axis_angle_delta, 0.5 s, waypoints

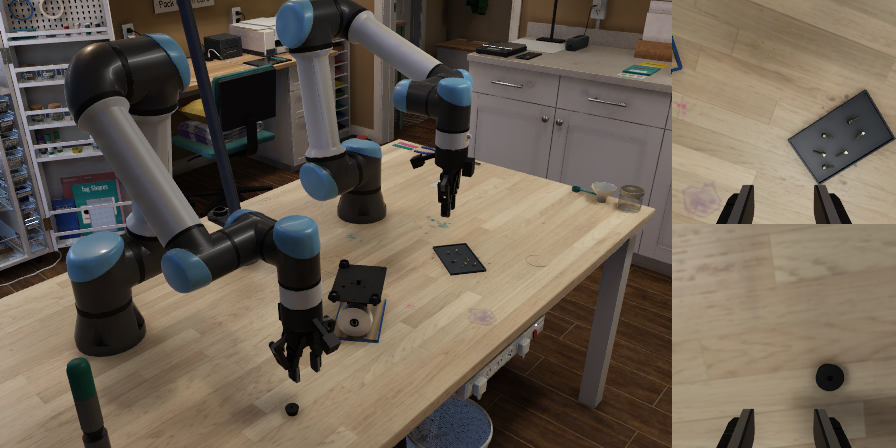R 531 -270 84, 0 1 -100, -13 -99 -1, 40. L 459 285 201, 1 0 -100, -34 94 0, 40. Camera 1244 -912 855, -62 64 -45, 72 69 -2

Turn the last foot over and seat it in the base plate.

right position: 0.5 -4.4 -4.1; rotation: -0.29 -0.07 0.95 2.8
left position: 0.0 0.0 0.0; rotation: -0.46 0.89 0.00 0.2
